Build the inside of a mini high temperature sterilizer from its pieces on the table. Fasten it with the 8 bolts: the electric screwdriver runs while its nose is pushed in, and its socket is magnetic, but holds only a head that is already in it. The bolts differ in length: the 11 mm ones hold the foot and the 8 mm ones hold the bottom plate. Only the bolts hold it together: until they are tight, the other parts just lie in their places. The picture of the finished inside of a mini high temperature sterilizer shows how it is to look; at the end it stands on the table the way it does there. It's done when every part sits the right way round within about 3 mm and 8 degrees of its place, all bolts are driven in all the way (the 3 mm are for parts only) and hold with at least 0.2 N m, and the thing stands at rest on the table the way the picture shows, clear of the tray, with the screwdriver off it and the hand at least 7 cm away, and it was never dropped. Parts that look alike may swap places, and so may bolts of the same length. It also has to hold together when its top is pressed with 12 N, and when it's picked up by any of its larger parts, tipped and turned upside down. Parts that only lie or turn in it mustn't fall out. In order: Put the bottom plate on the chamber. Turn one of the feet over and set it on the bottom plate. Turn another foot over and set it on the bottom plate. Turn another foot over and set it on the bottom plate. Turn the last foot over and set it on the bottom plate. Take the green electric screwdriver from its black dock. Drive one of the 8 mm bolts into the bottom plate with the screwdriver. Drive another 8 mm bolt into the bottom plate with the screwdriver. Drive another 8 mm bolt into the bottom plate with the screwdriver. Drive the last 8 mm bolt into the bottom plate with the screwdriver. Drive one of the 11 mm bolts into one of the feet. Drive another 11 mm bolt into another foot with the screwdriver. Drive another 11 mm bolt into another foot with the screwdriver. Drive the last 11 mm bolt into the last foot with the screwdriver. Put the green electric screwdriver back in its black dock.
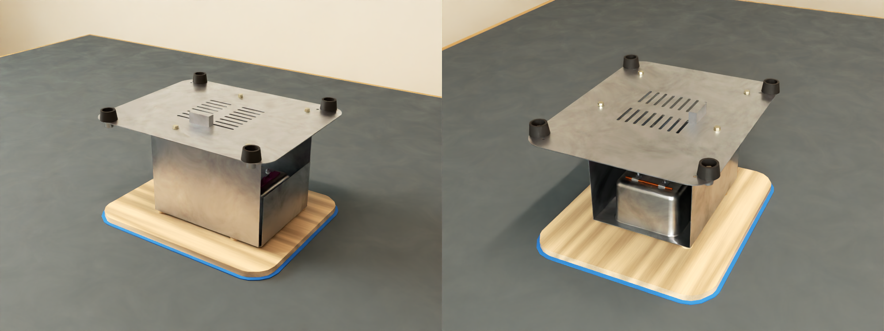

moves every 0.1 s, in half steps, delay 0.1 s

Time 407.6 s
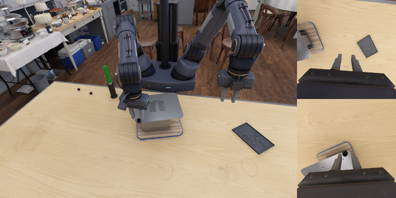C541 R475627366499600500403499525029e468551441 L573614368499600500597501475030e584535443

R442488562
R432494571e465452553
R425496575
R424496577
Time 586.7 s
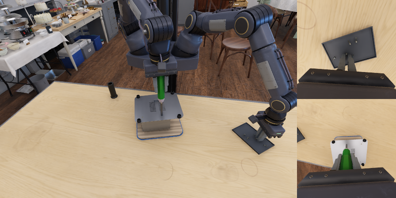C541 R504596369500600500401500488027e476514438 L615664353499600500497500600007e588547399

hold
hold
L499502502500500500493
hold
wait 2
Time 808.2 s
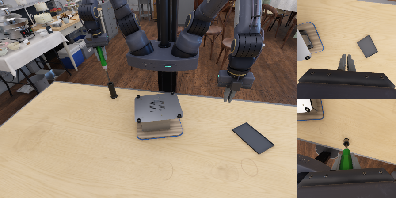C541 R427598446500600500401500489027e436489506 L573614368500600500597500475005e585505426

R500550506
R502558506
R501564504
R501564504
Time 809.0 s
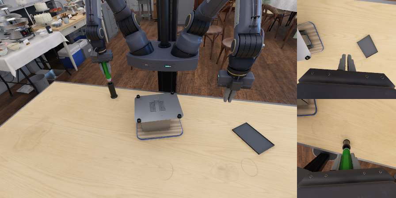C541 R427620447500600500401500489027e434492483 L572614368500600500597500475005e585505427

R501508502
hold
hold
hold
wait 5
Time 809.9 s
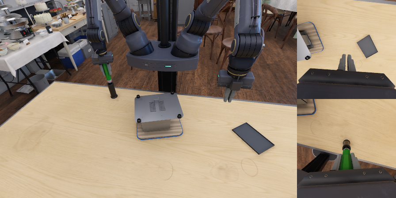C541 R427621447500600500401500489027e433492481 L572614368500600500597500475005e585505427

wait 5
R501498502
R501500502
R500504500
R498508501
R498508501
R501508502
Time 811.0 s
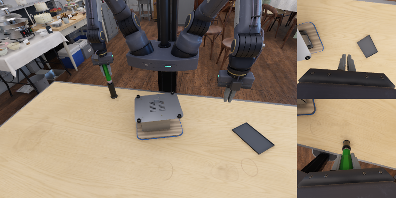C541 R427623447500600500401500489027e433493479 L573614368500600500597500475005e585505427

R501508502
R501508502
R501508502
R501506502
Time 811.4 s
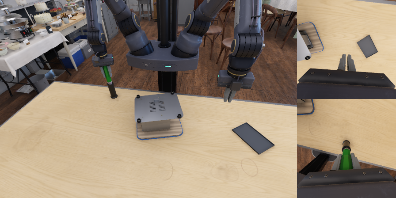C541 R427625447500600500401500489027e433494477 L572614368500600500597500475005e585505427

hold
R499500504
hold
hold
hold
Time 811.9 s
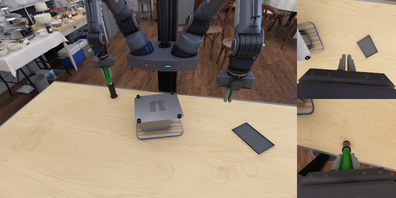C541 R427626447500600499401500489027e432494476 L573614368500600500597500475005e585505427

hold
hold
R499500504500500500523
hold
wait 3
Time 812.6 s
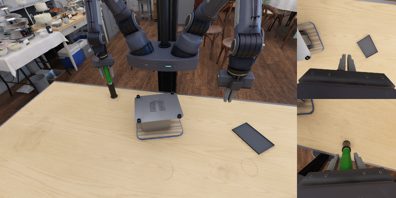C541 R427626447500600499401500489050e432494476 L572614368500600500597500475005e585505427

hold
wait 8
R501492502
R500482500
R501462502e514482536
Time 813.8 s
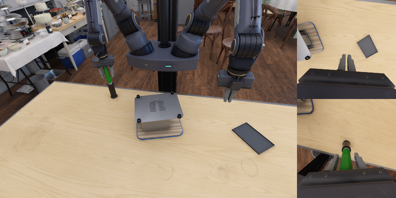C541 R427625447500600499401500489050e433494478 L572614368500600500597500475005e585505427

R502444501
R501428502
R499418502
R499420502
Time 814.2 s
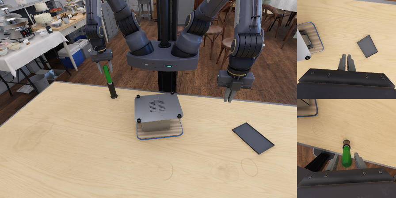C541 R427613447500600499401500489050e435489493 L573614368500600500597500475005e585504426

R500424500
R500442500
R501458502
R501478502502500499500
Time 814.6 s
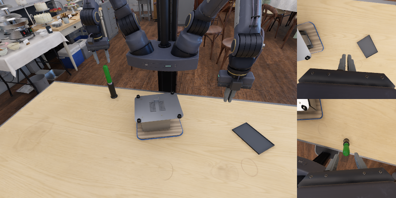C541 R427599447500600499401500489050e436489506 L573614368500600500597500475005e585504426

hold
hold
hold
hold
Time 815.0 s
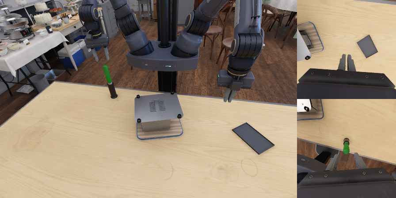C541 R427597447500600500401500489050e436489507 L573614368500600500597500475005e585504426

hold
hold
hold
hold
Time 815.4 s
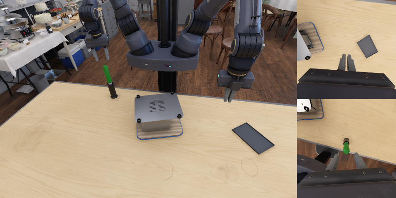C541 R427597447500600500401500489050e436489507 L573614368500600500597500475005e585504426

hold
hold
hold
hold
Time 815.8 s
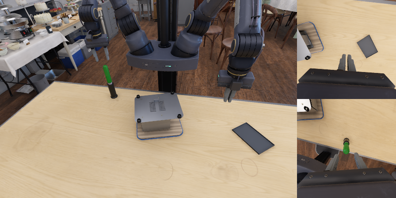C541 R427597447500600500401500489050e436489507 L573614368500600500597500475005e585504426

done
